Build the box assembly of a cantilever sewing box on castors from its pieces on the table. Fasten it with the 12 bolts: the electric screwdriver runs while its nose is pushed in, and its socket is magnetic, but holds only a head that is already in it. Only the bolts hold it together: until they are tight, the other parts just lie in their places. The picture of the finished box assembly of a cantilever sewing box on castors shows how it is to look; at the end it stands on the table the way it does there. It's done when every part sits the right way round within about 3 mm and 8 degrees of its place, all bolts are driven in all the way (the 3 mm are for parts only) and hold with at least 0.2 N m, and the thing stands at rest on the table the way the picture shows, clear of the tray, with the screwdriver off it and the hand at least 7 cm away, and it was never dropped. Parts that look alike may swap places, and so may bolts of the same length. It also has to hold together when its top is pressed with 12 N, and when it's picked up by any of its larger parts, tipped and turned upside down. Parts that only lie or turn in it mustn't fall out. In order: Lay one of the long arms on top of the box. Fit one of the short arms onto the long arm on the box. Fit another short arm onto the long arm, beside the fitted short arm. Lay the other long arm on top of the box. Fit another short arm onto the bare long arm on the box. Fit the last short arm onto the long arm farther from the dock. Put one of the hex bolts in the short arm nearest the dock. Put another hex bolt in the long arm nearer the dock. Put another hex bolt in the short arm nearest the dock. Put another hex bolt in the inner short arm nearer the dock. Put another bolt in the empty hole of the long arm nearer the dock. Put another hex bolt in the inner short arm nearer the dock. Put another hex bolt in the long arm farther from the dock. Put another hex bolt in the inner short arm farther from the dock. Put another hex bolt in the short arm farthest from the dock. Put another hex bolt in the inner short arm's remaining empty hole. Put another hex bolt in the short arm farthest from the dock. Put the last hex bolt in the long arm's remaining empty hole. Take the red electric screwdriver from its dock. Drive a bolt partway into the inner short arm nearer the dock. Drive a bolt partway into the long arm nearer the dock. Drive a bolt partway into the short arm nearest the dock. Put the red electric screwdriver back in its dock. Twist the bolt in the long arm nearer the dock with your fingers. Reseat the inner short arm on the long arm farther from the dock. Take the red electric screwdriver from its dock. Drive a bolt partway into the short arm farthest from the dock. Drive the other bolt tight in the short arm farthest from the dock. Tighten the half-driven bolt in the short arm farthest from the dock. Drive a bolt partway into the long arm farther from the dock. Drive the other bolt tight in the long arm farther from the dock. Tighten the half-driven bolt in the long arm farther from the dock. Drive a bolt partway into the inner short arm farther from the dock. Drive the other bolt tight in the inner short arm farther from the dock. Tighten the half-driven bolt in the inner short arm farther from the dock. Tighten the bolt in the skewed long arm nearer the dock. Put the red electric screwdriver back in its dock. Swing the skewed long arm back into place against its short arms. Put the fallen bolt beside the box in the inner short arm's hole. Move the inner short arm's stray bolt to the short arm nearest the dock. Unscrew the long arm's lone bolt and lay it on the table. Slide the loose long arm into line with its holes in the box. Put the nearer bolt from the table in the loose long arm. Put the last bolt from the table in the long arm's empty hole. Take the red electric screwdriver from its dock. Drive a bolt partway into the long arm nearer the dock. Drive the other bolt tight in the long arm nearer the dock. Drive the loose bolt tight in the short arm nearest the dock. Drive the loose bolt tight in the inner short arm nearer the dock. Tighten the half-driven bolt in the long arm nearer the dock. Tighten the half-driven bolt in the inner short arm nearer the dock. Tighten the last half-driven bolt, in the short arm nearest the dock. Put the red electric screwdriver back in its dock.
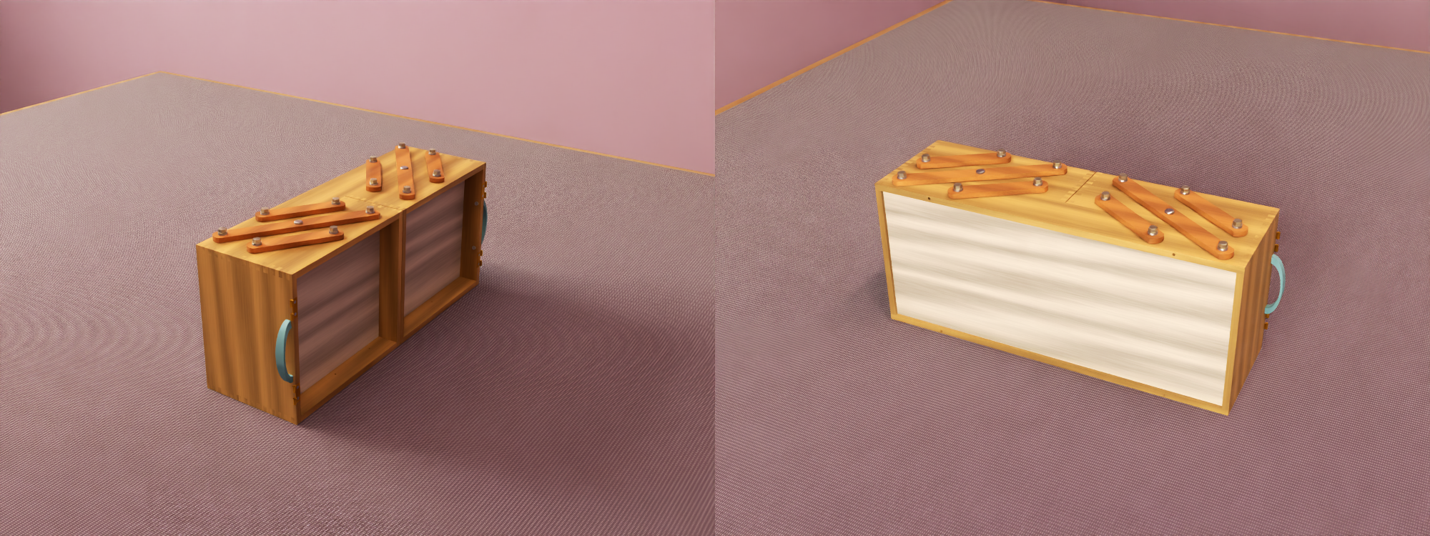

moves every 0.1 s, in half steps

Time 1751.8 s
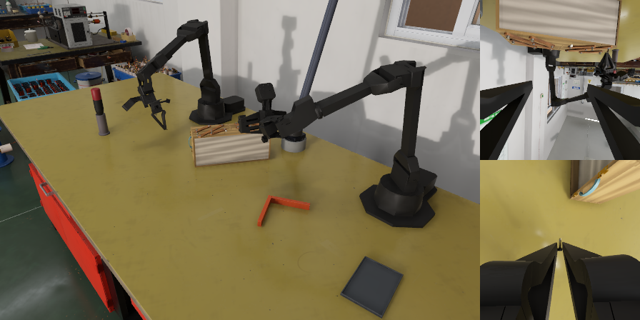C530 R431641547532592479538467414006 L511616505466537587406494466066

R583402480440434502500
R585410481437436505500
R585416481436438506500
R589422478432440509500
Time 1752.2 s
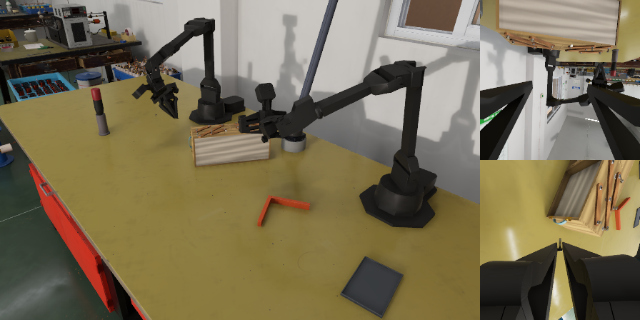C530 R444629544542583464565445448006 L511616505466537587406494466066

R589428476431442513500
R590436475429446517500
R593444474428448518500
R595452472427452522500
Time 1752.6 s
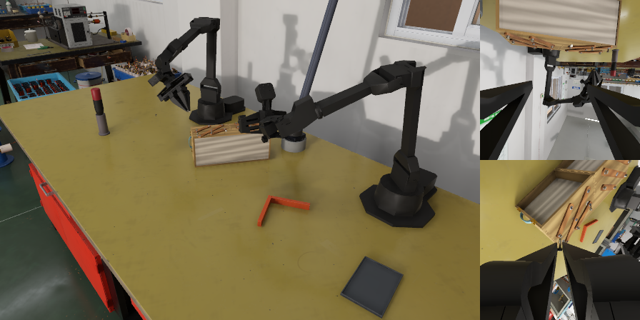C530 R455622541549573452579440488006 L511616505466537587406494466066

R597460473426454524500
R598470476424456528500
R598478476425460530500
R595488479427466531500
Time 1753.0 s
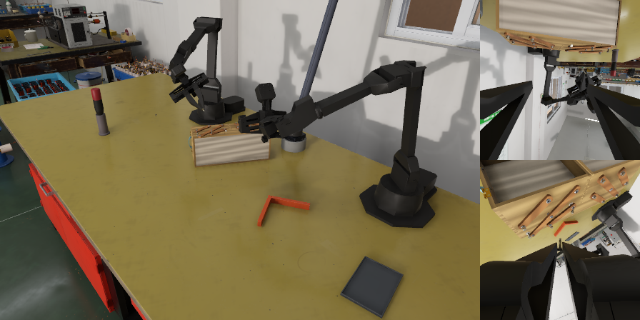C530 R472618536555557439584460538006 L511616505466537587406494466066

R592496480431470533500
R582504482439476530500
R572510486447482525500
R555516490462488516500
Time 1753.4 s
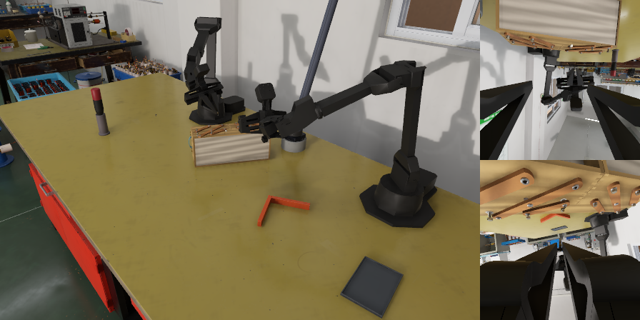C530 R485620533556544430579494561006 L511616505466537587406494466066

R541522492474492508500
R525520494485496504500
R513516495
R506510496
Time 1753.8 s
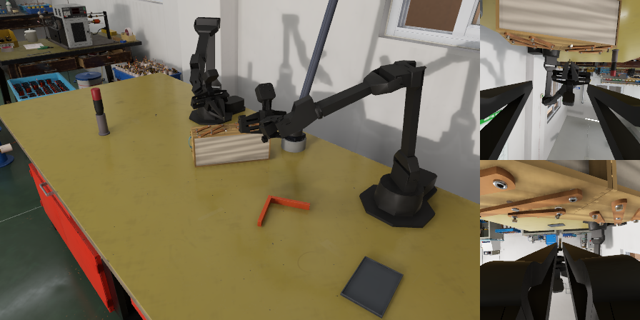C530 R490624533557540428577505564006 L511616505466537587406494466066

R506504496
R505500498
hold
hold
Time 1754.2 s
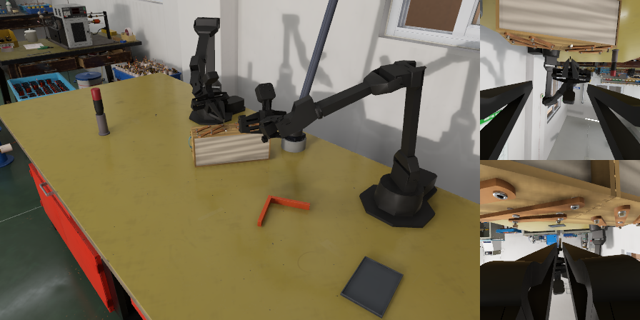C530 R490626532557539427577505563006 L511616505466537587406494466066

hold
hold
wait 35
R505492498498500499506
hold
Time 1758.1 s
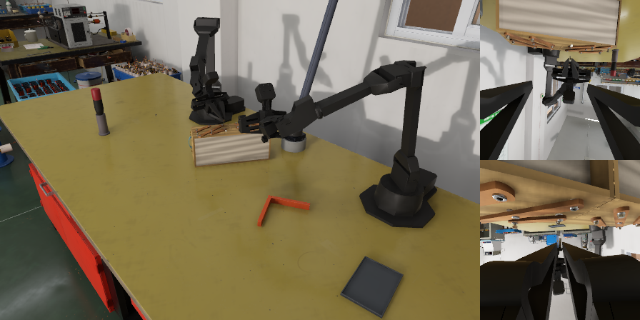C530 R490626532557539428577505563006 L511616505466537587406494466066

hold
hold
hold
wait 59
R507494499
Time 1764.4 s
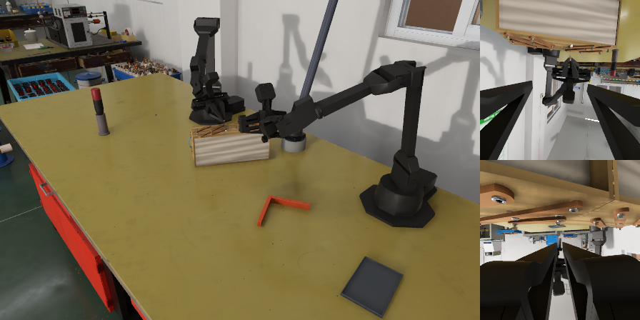C530 R490626532556540428578505563006 L511616505466537587406494466066

R507496499
R509500500
R511504500
R509504500498498499500
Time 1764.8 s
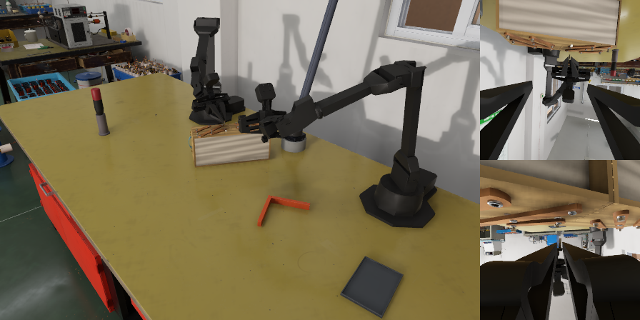C530 R490627532556539427578505563006 L511616505466537587406494466066

R509502500
hold
hold
hold
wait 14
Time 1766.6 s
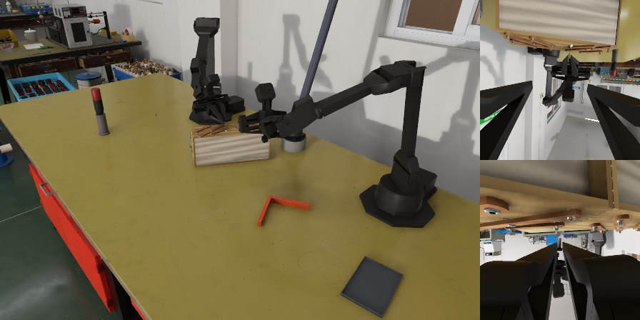C530 R491628532556539427578504563006 L511616505466537587406494466066

hold
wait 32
R505494498495498502500
R505496498494498504500
R505498498493498506500
